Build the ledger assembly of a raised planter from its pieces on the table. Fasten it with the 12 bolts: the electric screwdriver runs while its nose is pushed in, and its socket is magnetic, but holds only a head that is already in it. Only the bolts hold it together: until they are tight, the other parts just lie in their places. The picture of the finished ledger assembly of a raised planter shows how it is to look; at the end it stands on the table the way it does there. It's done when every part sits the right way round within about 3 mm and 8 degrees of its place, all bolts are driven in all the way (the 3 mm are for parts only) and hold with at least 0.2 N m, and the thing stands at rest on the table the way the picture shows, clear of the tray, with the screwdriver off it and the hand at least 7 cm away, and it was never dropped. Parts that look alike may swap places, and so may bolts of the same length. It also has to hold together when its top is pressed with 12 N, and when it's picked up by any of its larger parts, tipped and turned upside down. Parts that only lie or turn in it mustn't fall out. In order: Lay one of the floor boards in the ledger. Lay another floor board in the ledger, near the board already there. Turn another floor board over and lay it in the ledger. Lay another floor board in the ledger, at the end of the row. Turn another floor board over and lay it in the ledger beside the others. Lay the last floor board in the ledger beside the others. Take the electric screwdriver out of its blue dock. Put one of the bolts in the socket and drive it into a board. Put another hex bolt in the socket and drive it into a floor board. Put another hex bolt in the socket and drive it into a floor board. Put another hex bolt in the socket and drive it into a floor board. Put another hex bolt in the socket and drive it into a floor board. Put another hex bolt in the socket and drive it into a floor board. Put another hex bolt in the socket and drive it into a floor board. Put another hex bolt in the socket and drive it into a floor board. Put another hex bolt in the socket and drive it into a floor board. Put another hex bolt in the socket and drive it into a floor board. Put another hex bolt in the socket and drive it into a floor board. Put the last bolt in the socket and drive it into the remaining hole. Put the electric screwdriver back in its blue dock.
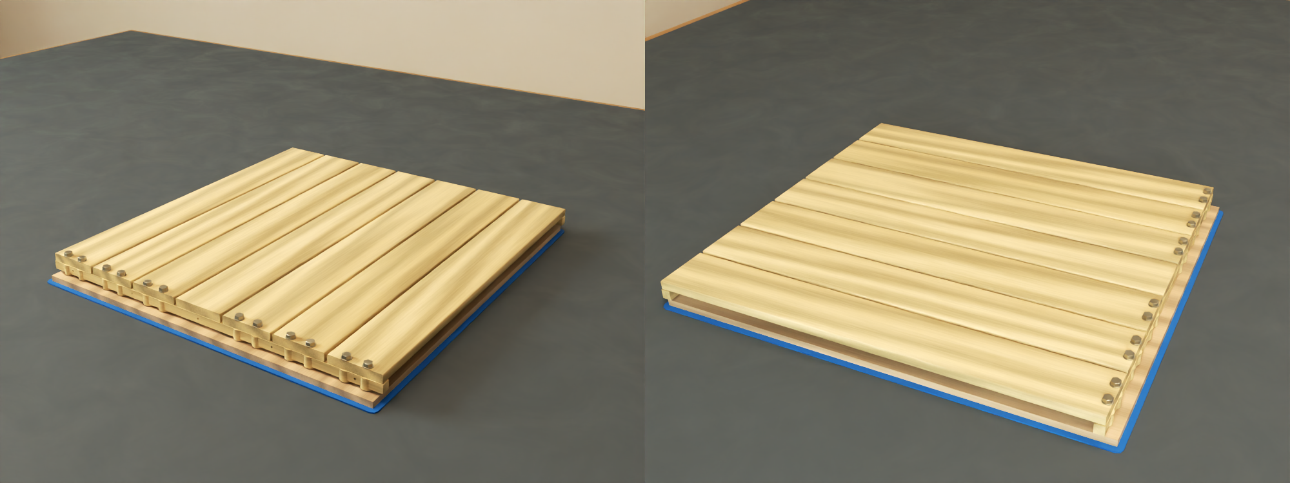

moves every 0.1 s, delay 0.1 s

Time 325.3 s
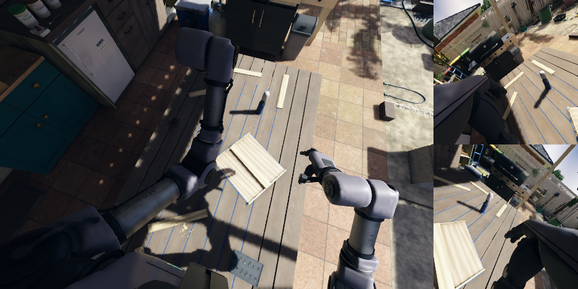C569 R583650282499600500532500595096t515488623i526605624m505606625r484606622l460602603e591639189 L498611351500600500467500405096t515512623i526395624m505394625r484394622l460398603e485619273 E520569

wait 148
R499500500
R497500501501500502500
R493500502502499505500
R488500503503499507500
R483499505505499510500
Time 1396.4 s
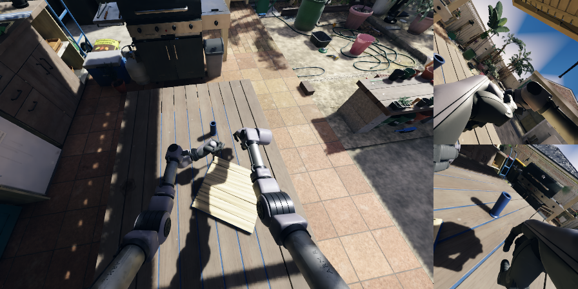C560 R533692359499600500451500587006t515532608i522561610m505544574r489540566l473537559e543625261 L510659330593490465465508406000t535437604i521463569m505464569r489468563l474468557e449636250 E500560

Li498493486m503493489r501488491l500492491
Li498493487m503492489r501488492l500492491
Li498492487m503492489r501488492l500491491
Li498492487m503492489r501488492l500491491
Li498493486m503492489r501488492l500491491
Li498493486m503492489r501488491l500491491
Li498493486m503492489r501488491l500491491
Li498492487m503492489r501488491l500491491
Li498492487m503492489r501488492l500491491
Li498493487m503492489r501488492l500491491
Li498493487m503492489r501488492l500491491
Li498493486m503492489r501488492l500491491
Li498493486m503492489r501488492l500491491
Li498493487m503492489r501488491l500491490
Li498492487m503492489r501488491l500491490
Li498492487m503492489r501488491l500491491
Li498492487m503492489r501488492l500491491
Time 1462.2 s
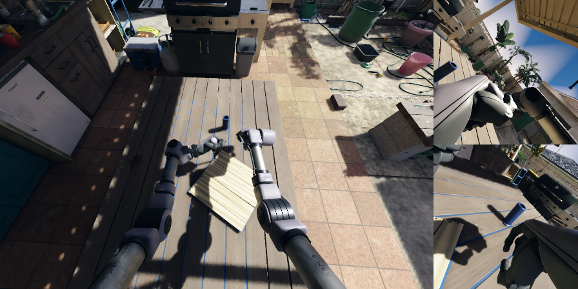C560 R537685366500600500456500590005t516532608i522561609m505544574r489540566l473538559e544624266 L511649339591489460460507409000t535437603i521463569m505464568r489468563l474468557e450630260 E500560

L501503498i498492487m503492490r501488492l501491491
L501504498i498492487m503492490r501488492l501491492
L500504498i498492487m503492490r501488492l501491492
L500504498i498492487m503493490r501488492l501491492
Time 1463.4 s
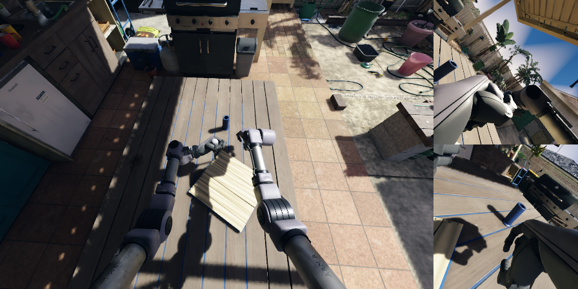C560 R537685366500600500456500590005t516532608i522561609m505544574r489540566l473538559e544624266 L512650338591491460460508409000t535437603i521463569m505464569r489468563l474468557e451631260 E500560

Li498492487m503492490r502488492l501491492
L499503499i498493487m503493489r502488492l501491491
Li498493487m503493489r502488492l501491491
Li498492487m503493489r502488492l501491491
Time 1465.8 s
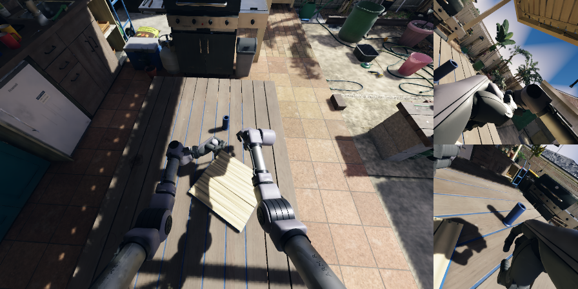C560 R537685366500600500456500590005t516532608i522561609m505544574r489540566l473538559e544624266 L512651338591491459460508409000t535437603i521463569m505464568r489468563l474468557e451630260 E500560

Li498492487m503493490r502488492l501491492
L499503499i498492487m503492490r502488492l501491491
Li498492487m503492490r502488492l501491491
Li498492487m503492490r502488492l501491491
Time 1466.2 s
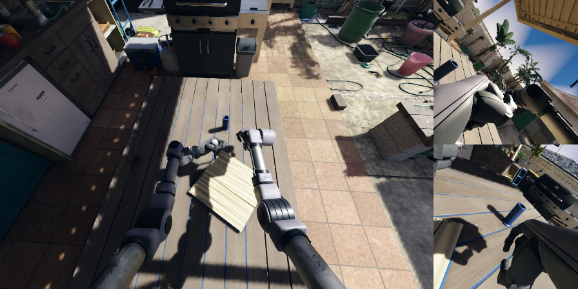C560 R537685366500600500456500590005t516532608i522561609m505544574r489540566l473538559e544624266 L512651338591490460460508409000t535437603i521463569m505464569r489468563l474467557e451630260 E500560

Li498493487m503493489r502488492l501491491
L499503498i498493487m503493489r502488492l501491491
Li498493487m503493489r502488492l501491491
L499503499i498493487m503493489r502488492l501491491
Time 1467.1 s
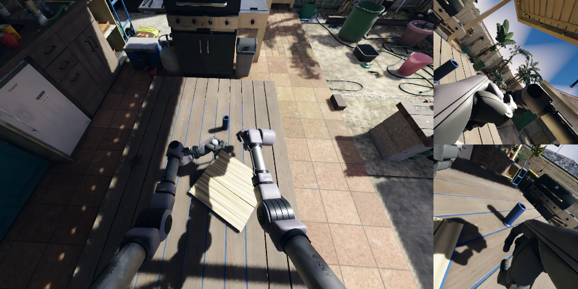C560 R537685366499600500456500590005t516532608i522561609m505544574r489540566l473538559e544624266 L512652338591491460460508409000t535437603i521463569m505464568r489468563l474468557e451629261 E500560

Li498493487m503493489r502488492l501491491
Li498493487m503493490r502488492l501491491
Li498493487m503493490r502488492l501491491
Li498493487m503493490r502488492l501491491
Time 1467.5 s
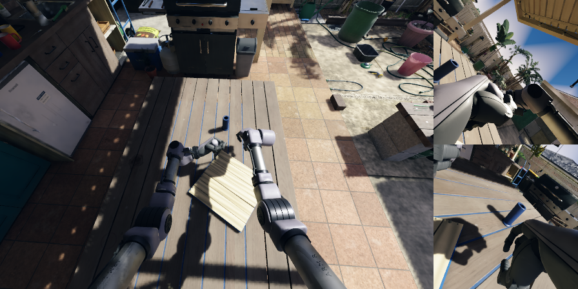C560 R537686366499600500456500590005t516532608i522561609m505544574r489540566l473538559e544624266 L512652338591491460460508409000t535437603i521463569m505464568r489468563l474468557e451630261 E500560

Li498493487m503493490r502488492l501491491
Li498493487m503493490r502488492l501491491
Li498493487m503492490r502488492l501491491
Li498493487m503492490r502488492l501491491
Li498493487m503493490r502488492l501491491
Li498493487m503493489r502488492l501491491
Li498493487m503493489r502488492l501491491
Li498493487m503493489r502488492l501491491
Li498493487m503493490r502488492l501491491
Li498493487m503493490r502488492l501491491
Li498493487m503493490r502488492l501491491
Li498493487m503493490r502488492l501491491
Li498493487m503493490r502488492l501491491
Li498493487m503493490r502488492l501491491
Li498493487m503493490r502488491l501491491
Li498493487m503493490r502488491l501491491
Li498493487m503493490r502488492l501491491
Li498493487m503493490r502488492l501491491
Li498493487m503492490r502488492l501491491
Li498493487m503493490r502488492l501491491
R500498499 L499502499i498493487m503493490r502488492l501491491
R503486496500502500500 L499498500i498493487m503493490r502488492l501491491
R508475491500504500500 L499492500i498493487m503493490r502488492l501491491
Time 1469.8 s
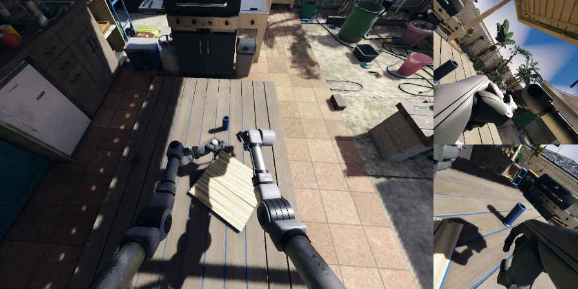C560 R538685366500600500456500590005t516532608i522561609m505544574r489540566l473538559e544625266 L512652338591490460460508409000t535437603i521463569m505464569r489468563l474468557e451630261 E500560

R519477480500509500500 L498482500i498493487m503493490r502488492l501491491
R529483469500514500500 L496472500i498493487m503493490r502488492l501491491
R534490462500516501500 L486471494500499500500i498493487m503493490r502488492l501491492
R535495461500517501500 L473472489i498493487m503493490r502488492l501491492
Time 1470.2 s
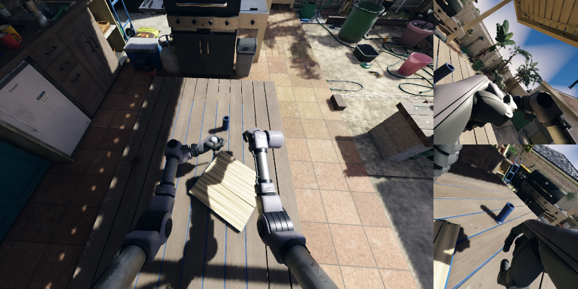C560 R547675355499600501471499596005t516532608i522561609m505544574r489540566l473538559e546636251 L510643338591490460460507409000t535437603i521463569m505464568r489468563l474468557e450634255 E500560

R532497462499517501500 L465474485500498499500i498493487m503493490r502488492l501491492
R531497462499517500500 L462474484500498499500i498493487m503493490r502488492l501491491
R532497459500518500500 L463475483500498499500i498493487m503493490r502488492l501491491
R530498458500518500500t500499500i500501500 L465476483500498499500i498493487m503493490r502488492l501491491
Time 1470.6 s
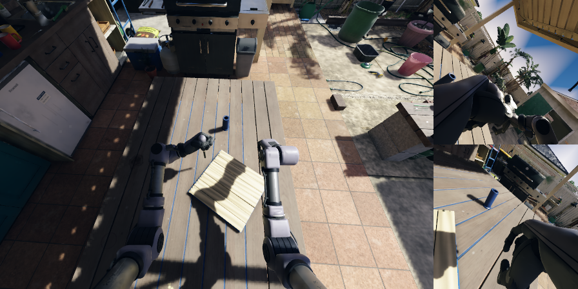C560 R560673340499600501493499600005t516532608i522561609m505544574r489540566l473538559e550643238 L497633333592490462463507407000t535437603i521463569m505464568r489468563l474467557e442639246 E500560

R530497458499518500500 L469478485i498493487m503493490r502488492l501491491
R528498458499518500500 L474483489500499499500i498493487m503493490r502488492l501491491
R529498458499519500500 L485490495i498493487m503493490r502488492l501491491
R527499456499519500500 Li498493487m503493490r502488492l501491492
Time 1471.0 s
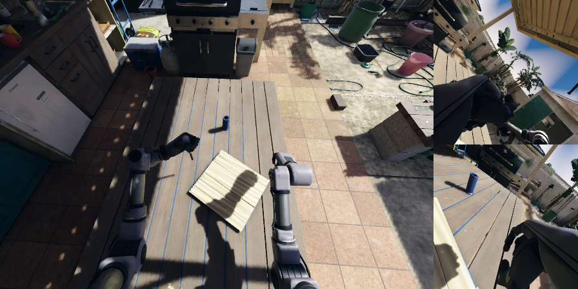C560 R572672322498600502520499598007t516531608i522562610m505544574r489540566l473538559e555648221 L483624327593489465466507406000t535437603i521463569m505464568r489468563l474468557e429642239 E500560

R526498456500519500500 Li498493487m503493490r502488492l501491492
R523499456499518500500 Li498493487m503493490r502488492l501491492
R520500458499518500500 Li498493487m503493490r502488492l501491491
R519501458499518500500 Li498493487m503493490r502488492l501491491
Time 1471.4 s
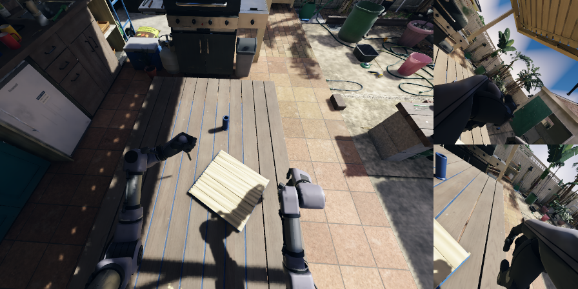C560 R583671302498600502547499588007t516531608i522562610m505544574r489540566l473538559e562649204 L482623326593488465466507406000t535437603i521463569m505464568r489468563l474467557e428641239 E500560

R518502457499518500500 Li498493487m503493490r502488492l501491491
R516503457499518500500 Li498493487m503493490r502488492l501491491
R514503458499518500500 Li498493487m503493490r502488492l501491492
R513503458499518500500t500499500 Li498493487m503493490r502488492l501491492
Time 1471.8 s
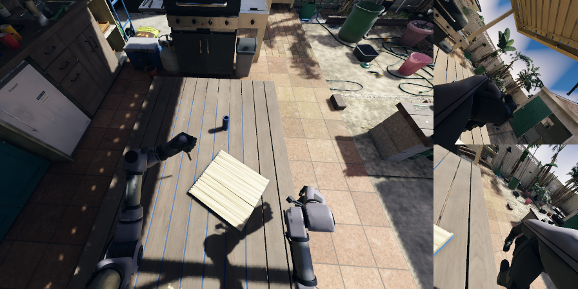C560 R592672281498600501572500569007t516531608i522562610m505544574r489540566l473538559e568645183 L482623326593488465466507406000t535437603i521463569m505464568r489468563l474468557e428641239 E500560

R513503457499518500500 Li498493487m503493490r502488492l501491492
R512503456499518500500 Li498493487m503493490r502488492l501491491
R510503457499518500500 Li498493487m503493490r502488492l501491491
R508503457499518500500 Li498493487m503493490r502488492l501491491
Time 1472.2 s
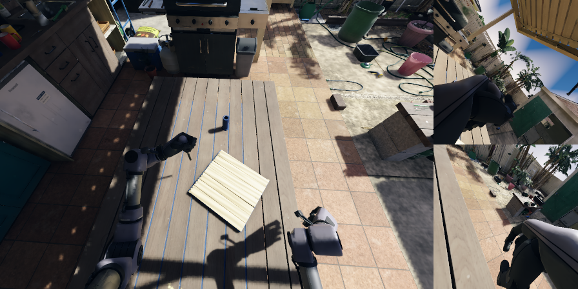C560 R597673264498600501587501550007t516531608i522562610m505544574r489540566l473538559e571639171 L482624326593488465466507406000t535437603i521463569m505464568r489468563l474467557e428641239 E500560

R508503455499519499500 Li498493487m503493490r502488492l501491491
R508503456499518499500i500501500 Li498493487m503493490r502488492l501491491
R508504461499516500500 Li498493487m503493490r502488492l501491492
R506503469499513500500 L500499500i498493487m503493490r502488492l501491492
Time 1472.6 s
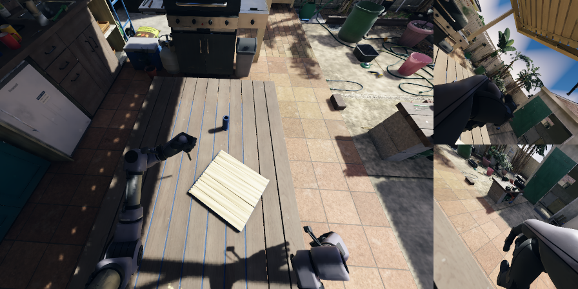C560 R600674244499600501597501524008t516531608i522562610m505544574r489540566l473538559e573630156 L482624326593488465466507406000t535437603i521463569m505464568r489468563l474468557e428641239 E500560

R503502482499508500500 Li498493487m503493490r502488492l501491492
Li498493487m503493490r502488492l501491491
R500500501 Li498493487m503493490r502488492l501491491
Li498493487m503493490r502488492l501491491
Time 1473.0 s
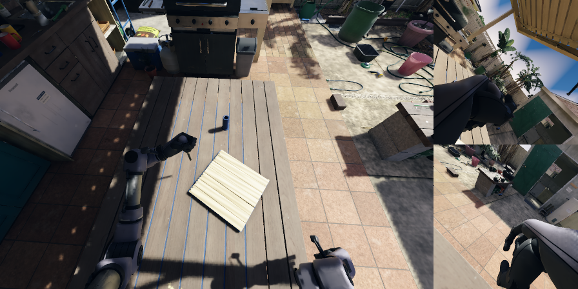C560 R602675236499600500599501511008t516530608i522563610m505544574r489540566l473538559e576625151 L482623326593488465466507406000t535437603i521463569m505464568r489468563l474467557e428641239 E500560

Li498493487m503493490r502488492l501491491
Li498493487m503493490r502488492l501491492
R500500500 Li498493487m503493490r502488492l501491492 B496504499
Li498493487m503493490r502488492l501491492 B488512497
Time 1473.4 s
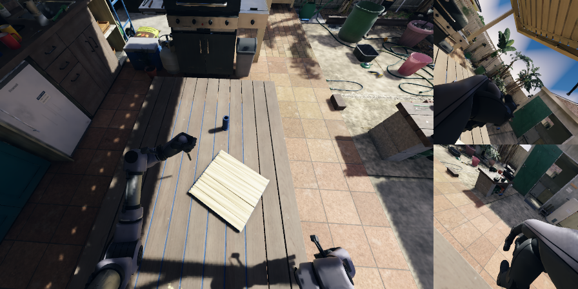C560 R602674236499600500599501511008t516530608i522563610m505544574r489540566l473538559e575626150 L482623326593488465466508406000t535437603i521463569m505464568r489468563l474467557e427641238 E500560

Li498493487m503493490r502488492l501491491 B479520494
Li498493487m503493490r502488492l501491491 B471528492
Li498493487m503493490r502488492l501491491 B465534490
Li498493487m503493490r502488492l501491491 B460539488
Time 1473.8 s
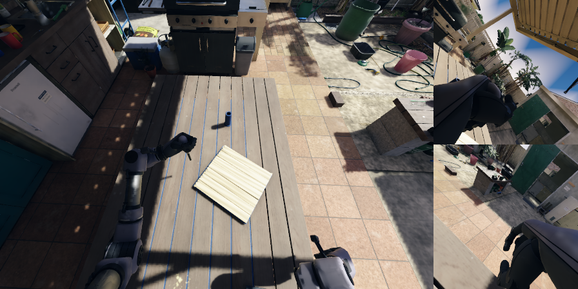C559 R598679233499600500599501510008t516530608i522563610m505544574r489540566l473538559e573630150 L479628324592488464464507407000t535437603i521463569m505464568r489468563l474468557e425646239 E500560

Li498493487m503493490r502488492l501491492 B457543488
Li498493487m503493490r502488492l501491492 B455545487
Li498493487m503493490r502488492l501491492 B455545487
Li498493487m503493490r502488492l501491491 B456543487
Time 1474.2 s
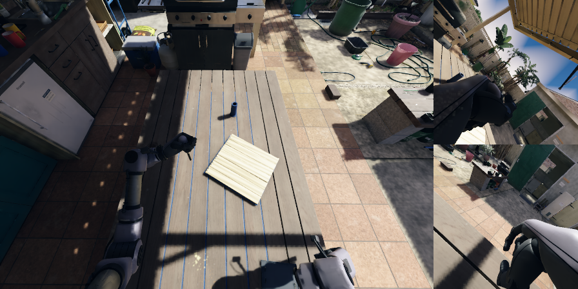C560 R597681226499600500599501510008t516530608i522563610m505544574r489540566l473538559e573632145 L478630318592488464465507407000t535437603i521463569m505464568r489468563l474467557e425648233 E500560

Li498493487m503493490r502488492l501491491 B459539489
L501499502501500501500i498493487m503493490r502488492l501491491 B462536489
L500500500i498493487m503493490r502488492l501491491 B469531491
Li498493487m503493490r502488492l501491492 B476524493
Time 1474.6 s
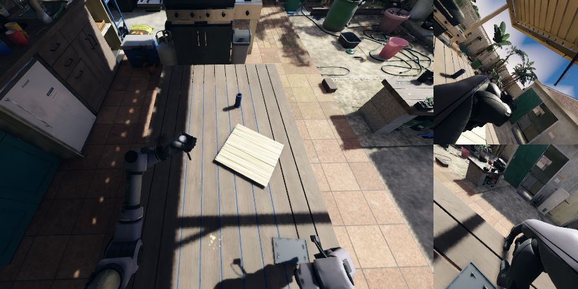C560 R600682231499600500599501512008t516530608i522563610m505544574r489540566l473538559e575633146 L480631321593489465466507406000t535437603i521463569m505464568r489468563l474468557e427649233 E500560

Li498493487m503493490r502488492l501491492 B484516495
Li498493487m503493490r502488492l501491492 B493507498
Li498493487m503493490r502488492l501491491
Li498493487m503493490r502488492l501491491
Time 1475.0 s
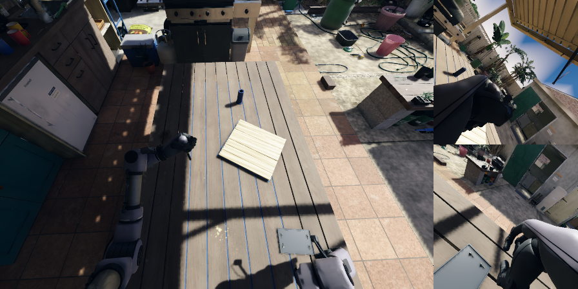C560 R603680233499600500599501512008t516530608i522563610m505544574r489540566l473538559e578630148 L483629323593489466466507406000t535437603i521463569m505464568r489468563l474467557e429646235 E500560

Li498493487m503493490r502488492l501491491
Li498493487m503493490r502488492l501491492
Li498493487m503493490r502488492l501491492
Li498493487m503493490r502488492l501491492
Li498493487m503493490r502488492l501491491
Li498493487m503493490r502488492l501491491
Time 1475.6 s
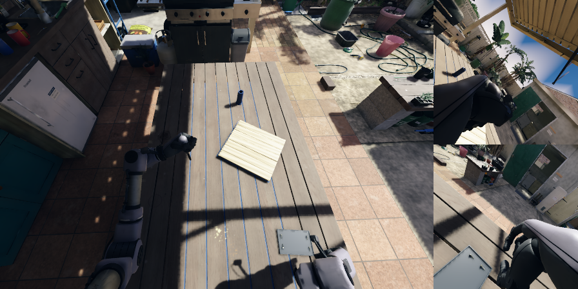C560 R603680233499600500599501512008t516530608i522563610m505544574r489540566l473538559e578631148 L483629322593489465466508406000t535437603i521463569m505464568r489468563l474467557e429647235 E500560

Li498493487m503493490r502488492l501491491
Li498493487m503493490r502488492l501491492
Li498493487m503493490r502488492l501491492
R499509501 Li498493487m503493490r502488492l501491492
R497522502 Li498493487m503493490r502488492l501491491
R495534504 Li498493487m503493490r502488492l501491491
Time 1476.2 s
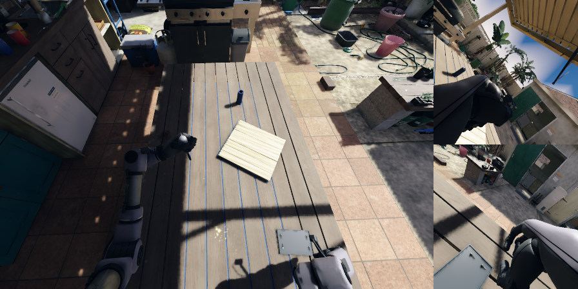C560 R603683233499600500599501512008t516530608i522563610m505544574r489540566l473538559e577631148 L483629323593489466466508406000t535437603i521463569m505464568r489468563l474467557e429647235 E500560

R495541505 Li498493487m503493490r502488492l501491491
R496538504 Li498493487m503493490r502488492l501491491
R497531503501499500500 Li498493487m503493490r502488492l501491492
R499519501 Li498493487m503493490r502488492l501491492
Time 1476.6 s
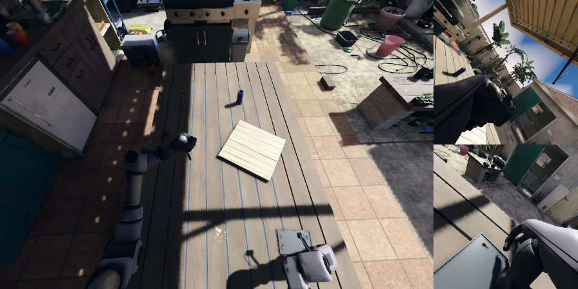C560 R601699235499600499599501512008t516530608i522563610m505544574r489540566l473538559e568636152 L483629323593489466466508406000t535437603i521463569m505464568r489468563l474468557e429647235 E500560

Li498493487m503493490r502488492l501491492
R500501500 Li498493487m503493490r502488492l501491491
Li498493487m503493490r502488492l501491491
Li498493487m503493490r502488492l501491491
Li498493487m503493490r502488492l501491492
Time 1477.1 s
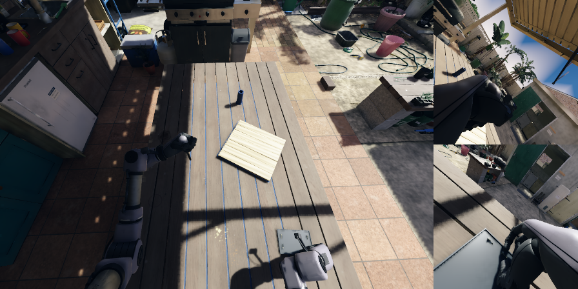C560 R601702235499600500599501513008t516530608i522563610m505544574r489540566l473538559e567637152 L483629323593489466466508406000t535437603i521463569m505464568r489468563l474468557e429647235 E500560

Li498493487m503493490r502488492l501491492
Li498493487m503493490r502488492l501491492
Li498493487m503493490r502488492l501491491
Li498493487m503493490r502488492l501491491
Li498493487m503493490r502488492l501491491
Li498493487m503493490r502488492l501491492
Li498493487m503493490r502488492l501491492
Li498493487m503493490r502488492l501491492
Li498493487m503493490r502488492l501491491
Li498493487m503493490r502488492l501491491
Li498493487m503493490r502488492l501491491
Li498493487m503493490r502488492l501491492
Li498493487m503493490r502488492l501491492
Li498493487m503493490r502488492l501491492
Li498493487m503493490r502488492l501491491
Li498493487m503493490r502488492l501491491
Li498493487m503493490r502488492l501491491
Li498493487m503493490r502488492l501491492
Li498493487m503493490r502488492l501491492
R501501500 Li498493487m503493490r502488492l501491492
R504501499500499500500 Li498493487m503493490r502488492l501491491
R505502498500497500500 Li498493487m503493490r502488492l501491491
R504503498 Li498493487m503493490r502488492l501491491
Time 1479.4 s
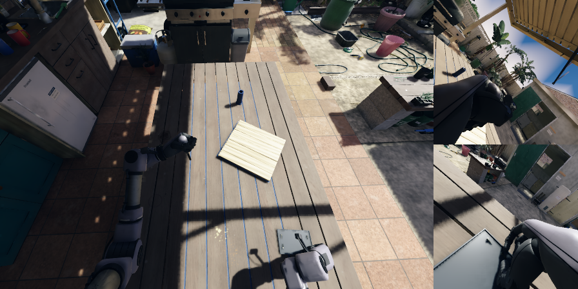C560 R602703235499600500599501514008t516530608i522563610m505544574r489540566l473538559e568636152 L483629323593489465466508406000t535437603i521463569m505464568r489468563l474468557e429647235 E500560

R502504499 Li498493487m503493490r502488492l501491492
R501504500 Li498493487m503493490r502488492l501491492
R501504500 Li498493487m503493490r502488492l501491492
R500505499 Li498493487m503493490r502488492l501491491
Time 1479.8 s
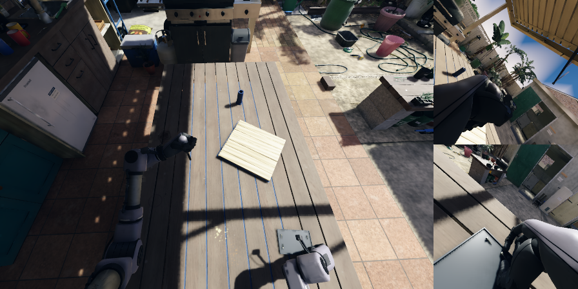C560 R603704235499600500599501515008t516530608i522562609m505544574r489540566l473538559e570635151 L483629323593489465466508406000t535437603i521463569m505464568r489468563l474467557e429647235 E500560

R499499500 Li498493487m503493490r502488492l501491491
Ri500502502 Li498493487m503493490r502488492l501491491
R500500500 Li498493487m503493490r502488492l501491492
Li498493487m503493490r502488492l501491492
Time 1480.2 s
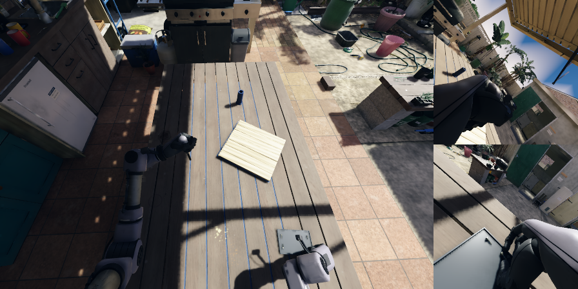C560 R603704235499600500599501515008t516530608i522562609m505544574r489540566l473538559e570635151 L483629323593489466466508406000t535437603i521463569m505464568r489468563l474468557e429647235 E500560

Li498493487m503493490r502488492l501491492
Li498493487m503493490r502488492l501491491
Li498493487m503493490r502488492l501491491
R499501500 Li498493487m503493490r502488492l501491491
R497501500 Li498493487m503493490r502488492l501491492
R496501500 Li498493487m503493490r502488492l501491492
R496501500 Li498493487m503493490r502488492l501491492
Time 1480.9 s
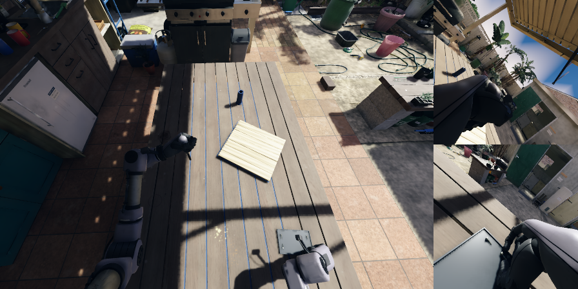C560 R603704235499600500599501515008t516530608i522563609m505544574r489540566l473538559e569636151 L483629323593489465466508406000t535437603i521463569m505464568r489468563l474468557e429647235 E500560

R497501501499500500500i500500501 Li498493487m503493490r502488492l501491491
R497501501 Li498493487m503493490r502488492l501491491
R496501501 Li498493487m503493490r502488492l501491491
R496500501 Li498493487m503493490r502488492l501491492
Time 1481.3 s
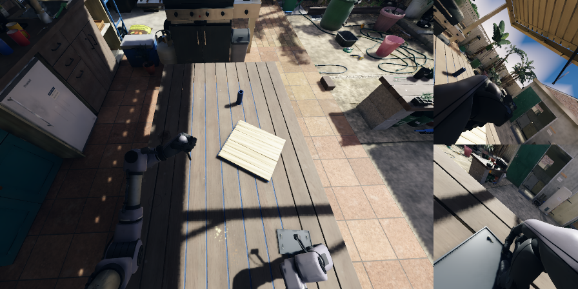C560 R601704235499600499599501515008t516530608i522563610m505544574r489540566l473538559e567636152 L483629323593489466466508406000t535437603i521463569m505464568r489468563l474468557e429647235 E500560

R496500501 Li498493487m503493490r502488492l501491492
R497500501 Li498493487m503493490r502488492l501491492
R498501500i500500499 Li498493487m503493490r502488492l501491491
Li498493487m503493490r502488492l501491491
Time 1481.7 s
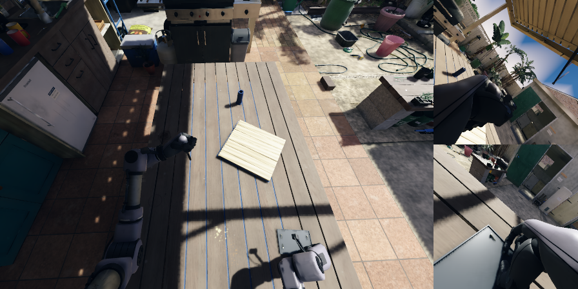C560 R600704235499600499599501515008t516530608i522563610m505544574r489540566l473538559e565637152 L483629323593489466466508406000t535437603i521463569m505464568r489468563l474467557e429647235 E500560

R500500500 Li498493487m503493490r502488492l501491491
Li498493487m503493490r502488492l501491492
Li498493487m503493490r502488492l501491492
Li498493487m503493490r502488492l501491492
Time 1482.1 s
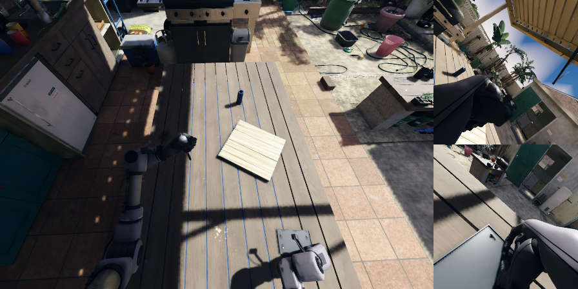C560 R600705235499600499599501515008t516530608i522563609m505544574r489540566l473538559e565637152 L483629323593489465466508406000t535437603i521463569m505464568r489468563l474467557e429647235 E500560

Li498493487m503493490r502488492l501491491
R501496500 Li498493487m503493490r502488492l501491491
R502493500500499499500i500499500 Li498493487m503493490r502488492l501491491
R501495500500493499500 Li498493487m503493490r502488492l501491492
R500497500500487500500t500501500 Li498493487m503493490r502488492l501491492
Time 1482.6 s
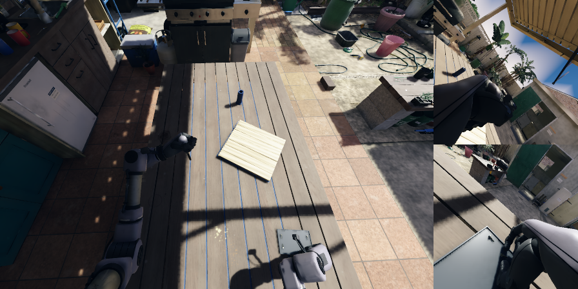C560 R600703235500600499598500517008t516530608i522562609m505544574r489540566l473538559e565636152 L483629323593489465466508406000t535437603i521463569m505464568r489468563l474468557e429647235 E500560

R501499499500484500500 Li498493487m503493490r502488492l501491492
R501499499501482500500 Li498493487m503493490r502488492l501491491
R500499499501482501500t500502499i500498499m500500499 Li498493487m503493490r502488492l501491491
R500500499500482501500t501504498i500496498m500500497r500500497l500500498 Li498493487m503493490r502488492l501491491
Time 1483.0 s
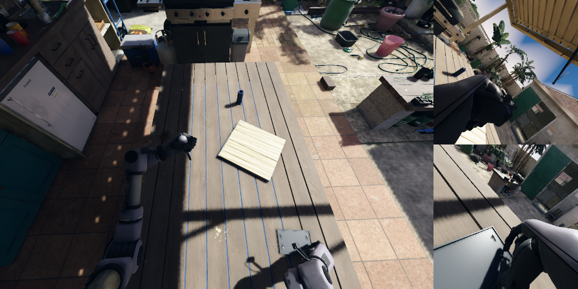C560 R600702235500600500591500542007t516531608i522562609m505544574r489540566l473538559e570631147 L483629323593489465466508406000t535437603i521463569m505464568r489468563l474468557e429647235 E500560

R501500499500483500500t501505498i500495498 Li498493487m503493490r502488492l501491492
R501499499501484500500t500499501i500501501m500500501r500500501l500500501 Li498493487m503493490r502488492l501491492
R501499499501489500500r500500502 Li498493487m503493490r502488492l501491492
Li498493487m503493490r502488492l501491491
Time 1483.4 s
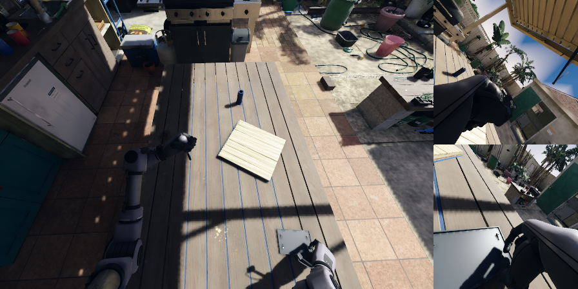C560 R601702234500600500578500563003t516534607i522559608m505544573r489540565l473538559e578625142 L483629322593489465466508406000t535437603i521463569m505464568r489468563l474467557e429647235 E500560

Li498493487m503493490r502488492l501491491
Li498493487m503493490r502488492l501491491
Li498493487m503493490r502488492l501491492
Li498493487m503493490r502488492l501491492
Li498493487m503493490r502488492l501491492
Li498493487m503493490r502488492l501491491
Li498493487m503493490r502488492l501491491
Li498493487m503493490r502488492l501491491
Li498493487m503493490r502488492l501491492
Li498493487m503493490r502488492l501491492
Li498493487m503493490r502488492l501491492
Li498493487m503493490r502488492l501491491
Li498493487m503493490r502488492l501491491
R500501501 Li498493487m503493490r502488492l501491491
R503503502500498500500 Li498493487m503493490r502488492l501491492
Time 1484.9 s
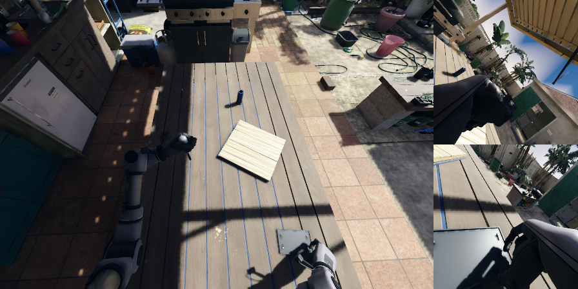C560 R601702234500600500577500564006t516532608i522561609m505544574r489540566l473538560e580624142 L483629323593489465466508406000t535437603i521463569m505464568r489468563l474468557e429647235 E500560

R506504502500497500500 Li498493487m503493490r502488492l501491492
Li498493487m503493490r502488492l501491492
R501501500 Li498493487m503493490r502488492l501491492
Li498493487m503493490r502488492l501491491
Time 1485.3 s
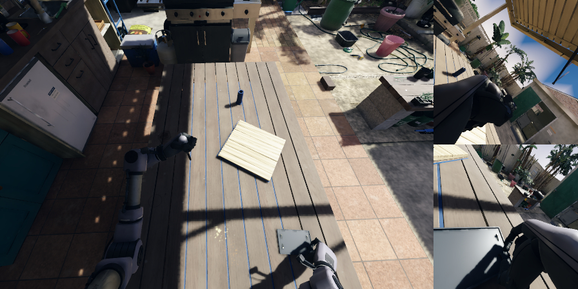C560 R602703235500600500575500566006t516532608i522561609m505544574r489540566l473538560e583623143 L483629323593489465466508406000t535437603i521463569m505464568r489468563l474467557e429647235 E500560

Li498493487m503493490r502488492l501491491
Li498493487m503493490r502488492l501491491
R500501500 Li498493487m503493490r502488492l501491492
R500503500 Li498493487m503493490r502488492l501491492
